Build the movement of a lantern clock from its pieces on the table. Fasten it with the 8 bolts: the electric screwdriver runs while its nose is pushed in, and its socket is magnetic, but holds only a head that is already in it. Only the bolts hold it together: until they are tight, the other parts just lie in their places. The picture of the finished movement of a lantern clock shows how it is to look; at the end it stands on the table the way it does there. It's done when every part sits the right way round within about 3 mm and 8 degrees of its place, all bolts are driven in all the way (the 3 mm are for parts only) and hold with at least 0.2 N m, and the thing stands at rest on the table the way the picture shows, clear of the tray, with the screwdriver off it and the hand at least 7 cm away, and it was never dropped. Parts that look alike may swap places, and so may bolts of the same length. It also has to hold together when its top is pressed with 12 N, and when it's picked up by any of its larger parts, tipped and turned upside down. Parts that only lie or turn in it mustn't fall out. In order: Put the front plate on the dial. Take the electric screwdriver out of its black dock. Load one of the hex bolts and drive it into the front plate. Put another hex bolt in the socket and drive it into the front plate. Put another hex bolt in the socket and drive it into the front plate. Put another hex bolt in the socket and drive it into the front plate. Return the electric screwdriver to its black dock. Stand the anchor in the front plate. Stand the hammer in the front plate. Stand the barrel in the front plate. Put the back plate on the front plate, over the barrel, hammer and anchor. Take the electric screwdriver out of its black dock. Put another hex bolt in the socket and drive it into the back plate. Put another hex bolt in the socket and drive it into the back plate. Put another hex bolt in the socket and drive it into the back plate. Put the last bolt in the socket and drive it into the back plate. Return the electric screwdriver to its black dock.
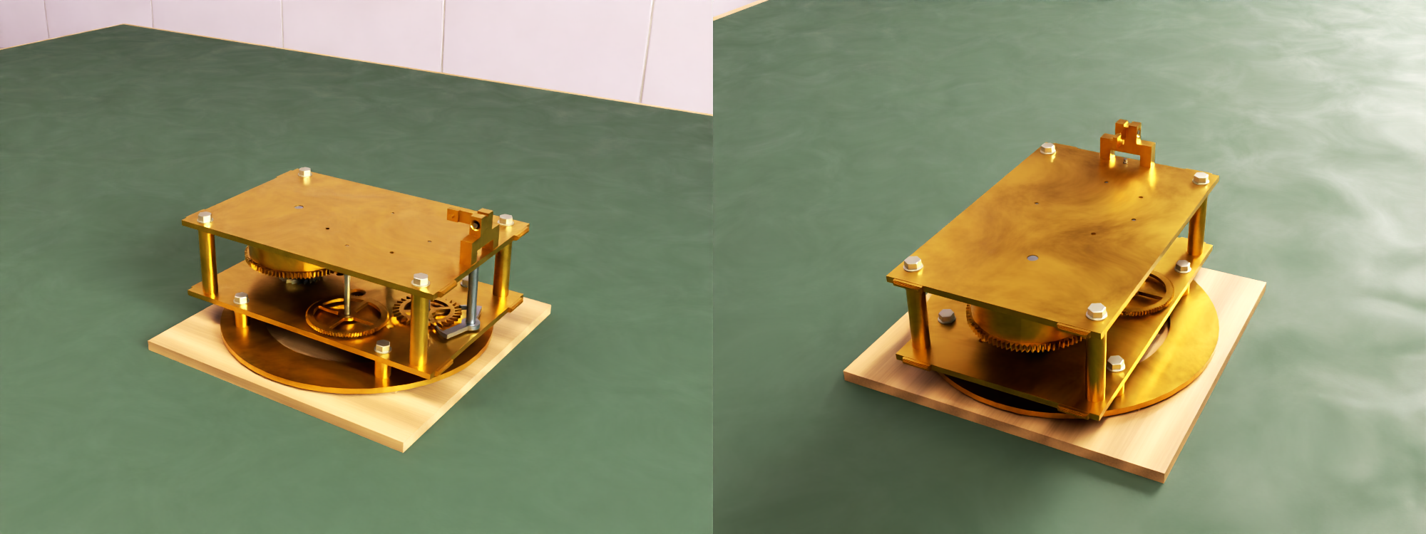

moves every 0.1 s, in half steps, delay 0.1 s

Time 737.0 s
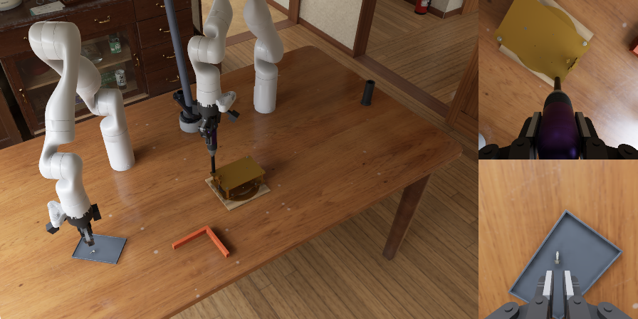C544 R386787450500600501452499587009e386640494 L477741521501600499463499407034e502638593

R496496501498446502500 L493438483
R496496499499436504500 L487434454
R498496498501430504500 L480464426
R500496498501430506500e476500504 L476492411
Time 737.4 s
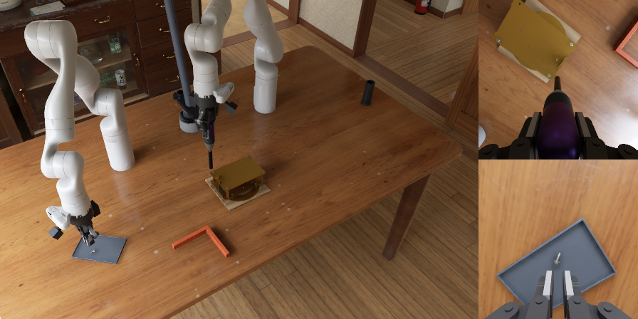C544 R385786450497600501418498558009e383640495 L474731512502600498463499407034e500641587

R498496498501430506500 L474496411
R500496498501430504500 L482500424
R498496498501430504500 L485504444
R498496500503430506500 L491500467
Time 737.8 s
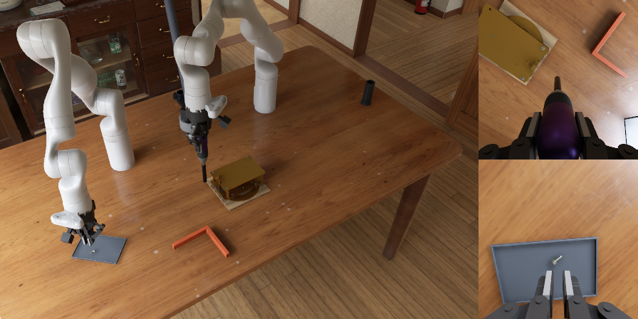C544 R384785449494600499401494509009e378639496 L470730497502600499463500407034e496654571

R498496498503430506500
R498496498503430506500
R498496498503432506500
R500496498505432505500 L500498500
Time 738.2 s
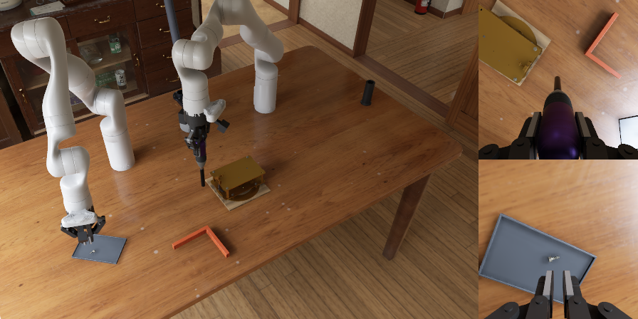C544 R383784449491599497409490459009e375640496 L470730495501600499463499407034e496655570

R498496498505432507500
R498496498505432507500
R496496501505434505500
R496496499505434505500
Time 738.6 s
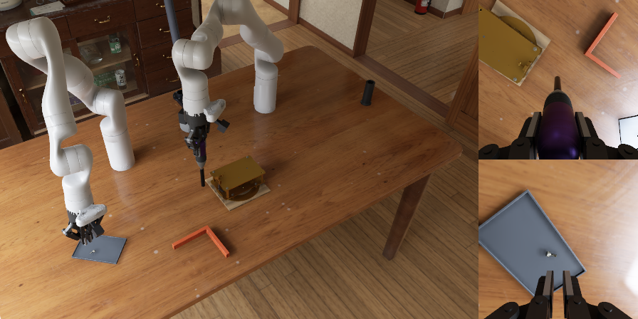C544 R382783448488599495441489420009e371640497 L470730495501600498463499407034e496655570

R498496500507434507500
R500496500507434507500
R498496498507436507500e476506500
R498496498507436507500
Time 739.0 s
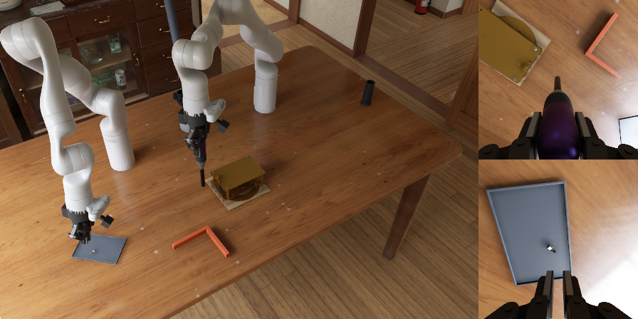C544 R381782447486599493486491401009e367641497 L470731495501600498463499407034e496655570

R498496498507438507500
R498500498507438507500
R498508500507440509500
R500520500507456505500
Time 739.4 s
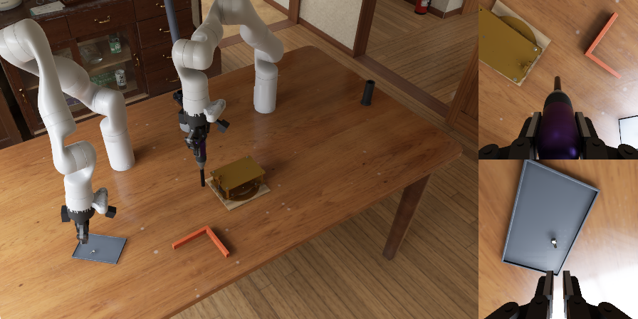C544 R381782446484598491532497405009e364643495 L470731495501600498463499407034e496655570

R500532500504480501500
R498528500
R500514502
R500500500498500500500
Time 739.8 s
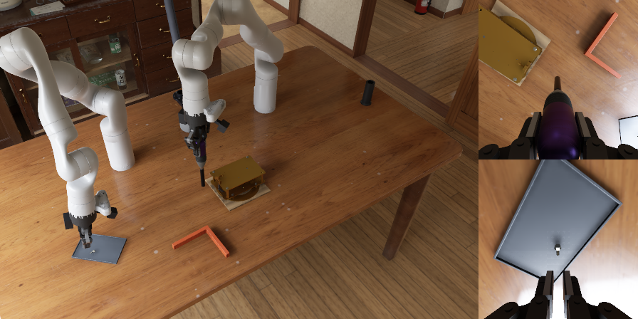C544 R381787446484598492540499409009e363646492 L470730495501600498463499407034e496655570

hold
hold
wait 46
R500502500 L500496500
R500512500 L498488500
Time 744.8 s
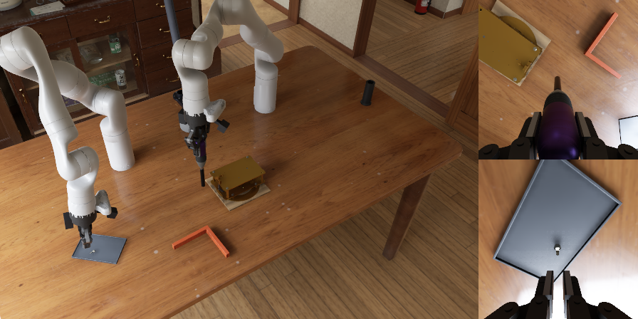C544 R381787446484598491540498409009e363645492 L470730495501600498463499407034e496655570

R500526502 L496480501
R500538502 L496484501
R498542502
R500536502
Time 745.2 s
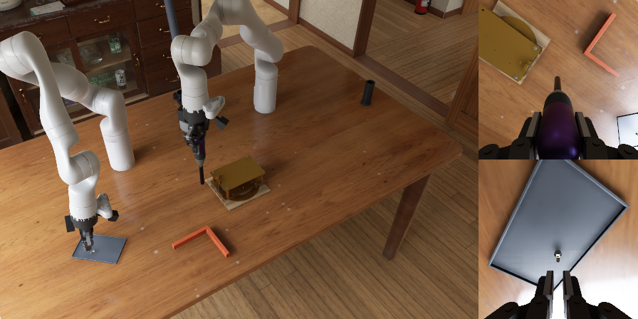C544 R381793446484598491540498409009e364649487 L469728495501600498463499407034e495656570

R500526502e501516480
R500514498
hold
R498502498500500500497
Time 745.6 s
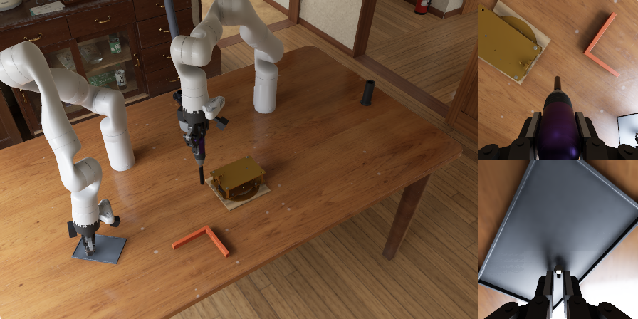C544 R381798446484598491541499409009e364651484 L469728495501600498463499407034e496656570

hold
hold
hold
hold
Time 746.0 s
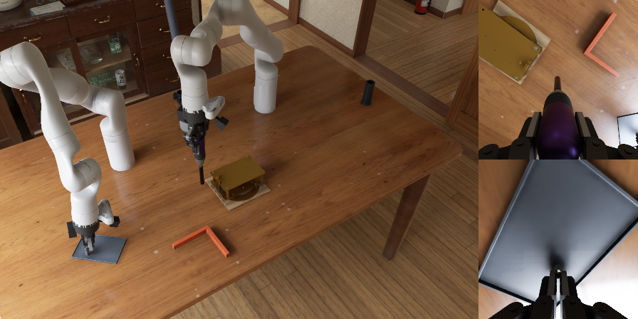C544 R381798446484598492541499409003e364651484 L469728495501600498463499407034e496656570

hold
hold
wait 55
R500502500500500502503
hold
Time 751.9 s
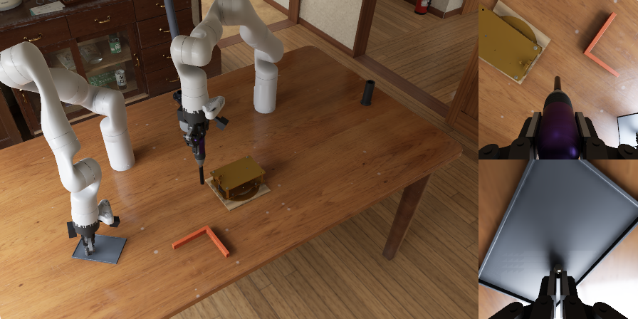C544 R381798446484598492541499409004e364651484 L469728495501600498463499407034e496656570

hold
hold
R500502500500500500495
hold
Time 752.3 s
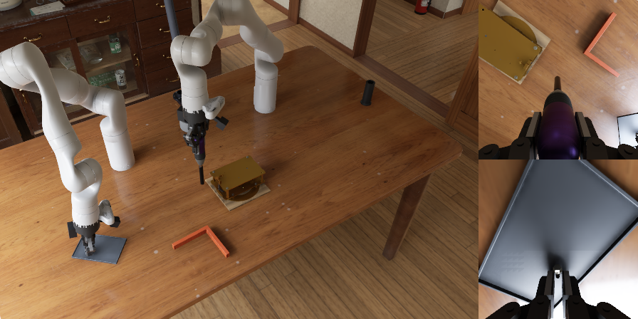C544 R381798446484598492541499409006e365651484 L469728495501600498463499407034e496656570

R500502500500500500494
R500498500
hold
R500502500
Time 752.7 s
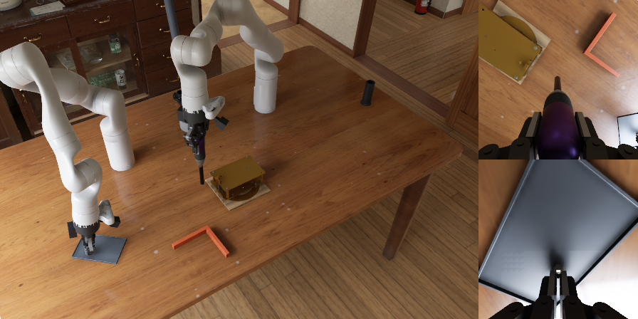C544 R381798446484598492541499409002e364651484 L469728495501600498463499407034e496656570

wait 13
R500498500
R500482500
R502460502500500498500
R515438506505498495500
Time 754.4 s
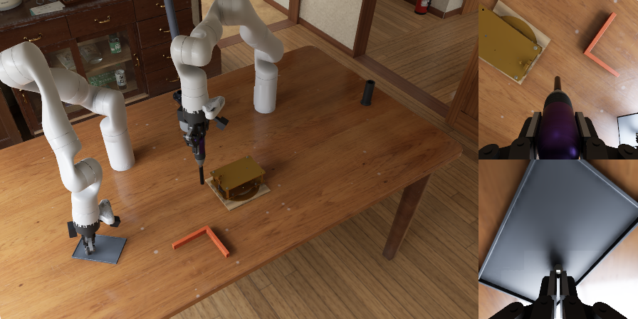C544 R381795446483598491541499409002e364649487 L469728495501600499463499407034e496656570

R535440519515494490500
R566462532523490480500
R586488545530488473500
R595500548534486470500
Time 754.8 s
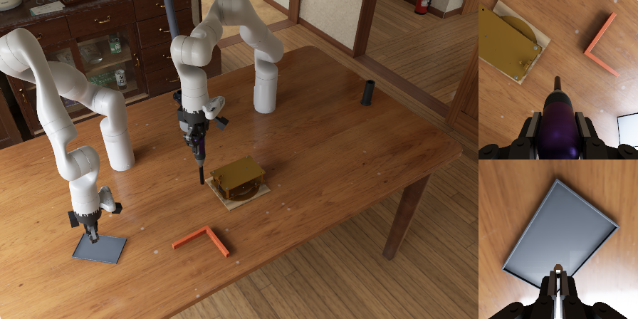C544 R391785451494600502546504411002e358649490 L469728495501600498463499407034e496656570

R595500548534486470500
R597498547531486469500e462566449
R599496549531486467500
R597496551531486465500
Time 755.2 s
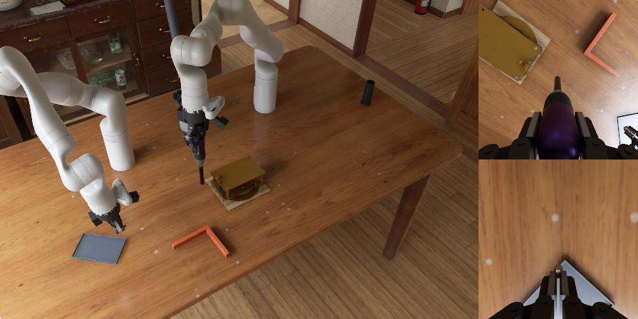C544 R411785462513596524556513418002e351661480 L469728495501600498463499407034e496656570

R599498551529488465500
R599498549529488465500
R597496549529488465500
R593494548527490463500
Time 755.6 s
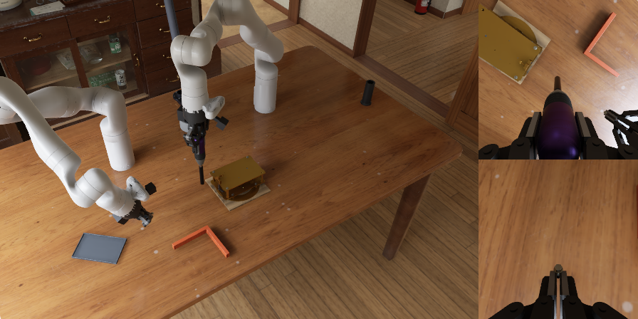C544 R433784473532583545567514427002e348678468 L469728495501600498463499407034e496656570

R593494550524490462500
R593496550524492462500
R593498548525492464500
R588496545523494464500
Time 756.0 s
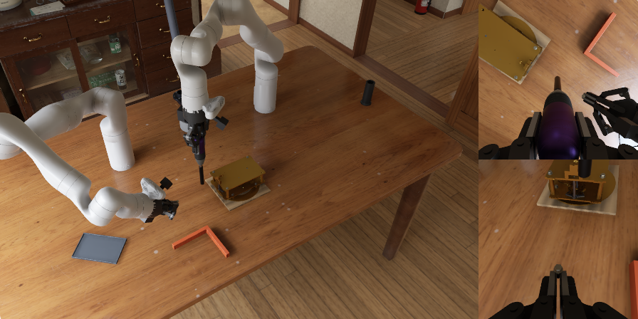C544 R453783484548563562575508434002e349699458 L469728495501600498463499407034e496656570

R581496540521494466500
R562498531516496473500
R541500518511498482500
R520498509
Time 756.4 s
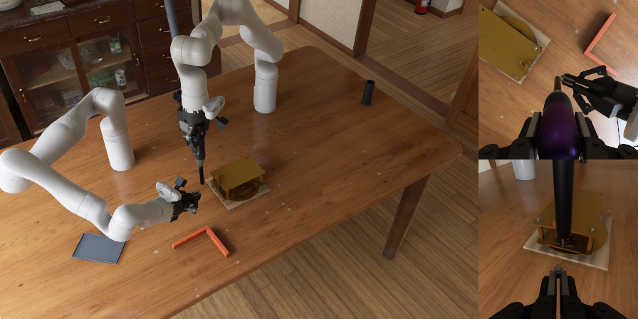C544 R468782492556543571579500438002e353718453 L469728495501600498463499407034e495656570

hold
R500500500
hold
hold
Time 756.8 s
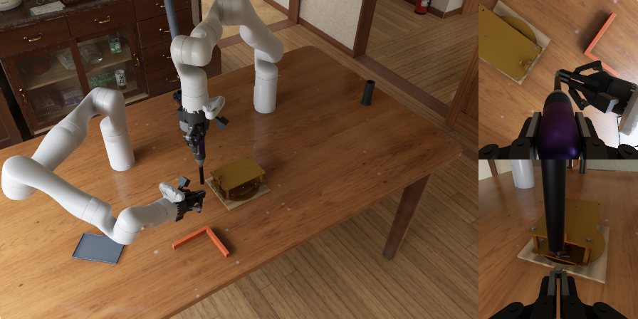C544 R470782493557541571578499438002e353719453 L469728495501600498463499407034e496656570

hold
hold
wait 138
L500502500
L500514500
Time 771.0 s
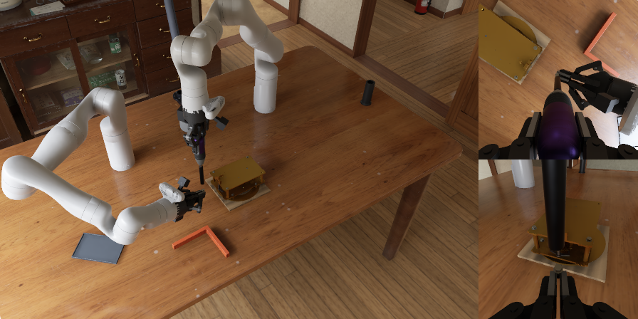C544 R470782493557541571578499438002e353719453 L469728495501600498463499407034e496656570

L500526500
L500530500
L502526500
R500498500 L502516500
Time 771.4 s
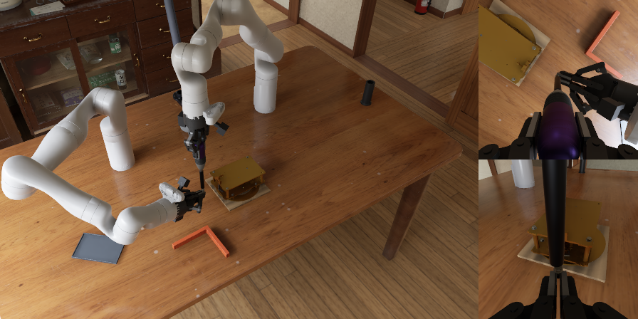C544 R470782493557541571578499438002e353719453 L469734495501600499463499407034e495656570

L500508500
R500498500500500498500
L500504500500504500500
L502504500500514500500
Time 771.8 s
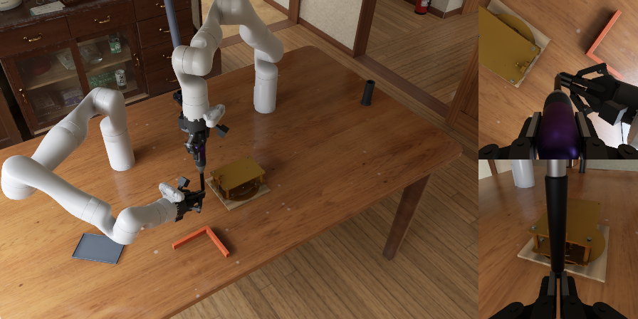C544 R470782492557541571578498438002e353719453 L469735495501600498462499408034e495655570

L502504500500528500500
L502504502500548500500e525496492
L502504502500562500500e542496485
L502504502500568500500e549500480
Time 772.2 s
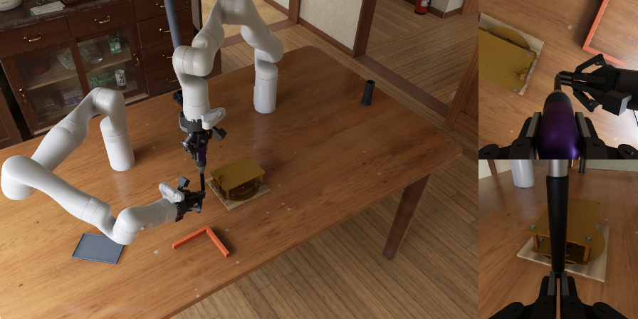C544 R470782493557541571578498438002e353719453 L470735495501600498435499424034e500655569

L502504500500570500500e551504476
L502504500500572500500e551510474
L502504500500572502500e550514472
L502504500502570502500e548518470
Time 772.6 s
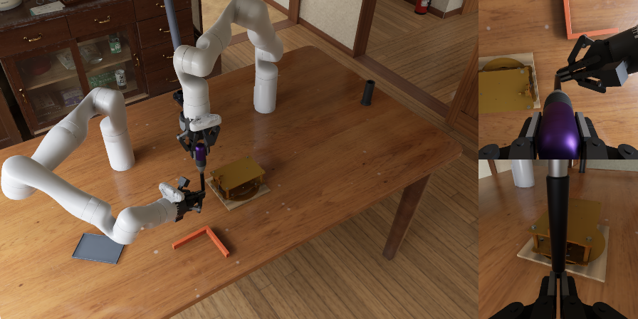C544 R470782493557541571579498438002e353719453 L470735496500600497406499467034e510656564

L502506500502568500500e546524468
L502506500500558500500e538522472
L502506500500534502500
hold
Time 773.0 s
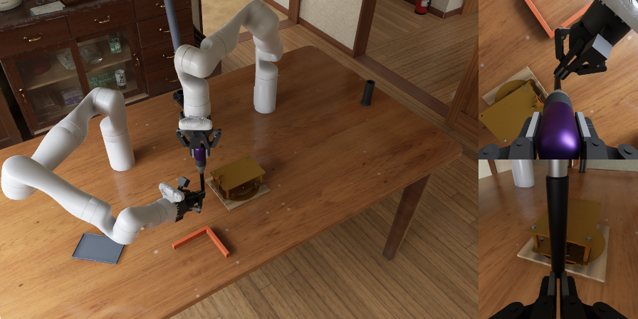C544 R470782493557541571578498438002e353719453 L471735495499600497400499506034e517660559

hold
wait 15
R500498500500500500509
hold
R500498500502500500514
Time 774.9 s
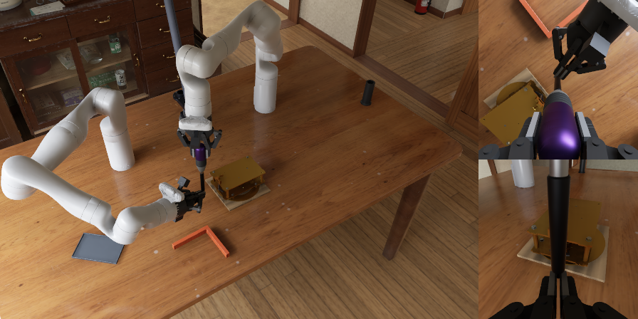C544 R470782493557541571578498438004e353719453 L471735495499600498400499507034e518660559

R500500500502500500504
L500498500500500500500
hold
R498502500500500500497
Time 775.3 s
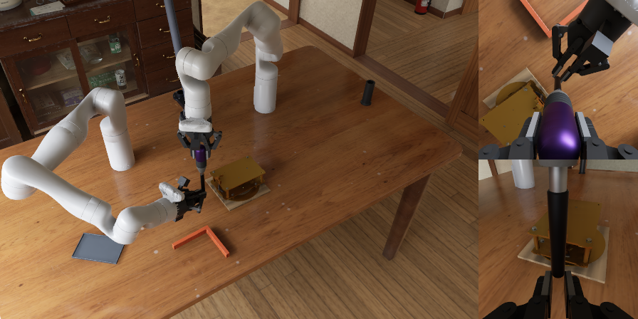C544 R470782493557540571579499438011e353719453 L471737496499600498400499507034e517660559

L498494500
R500500500 L500492500
L500484500
L500476500
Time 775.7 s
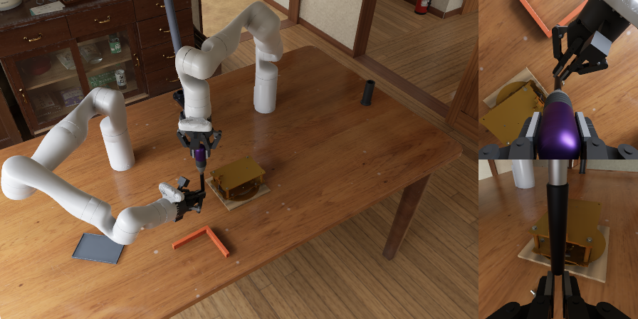C544 R470782493557541571578499438007e353719453 L471735495499600498400499507034e517660559

L498472500
L498472500
L500478500
L500484500
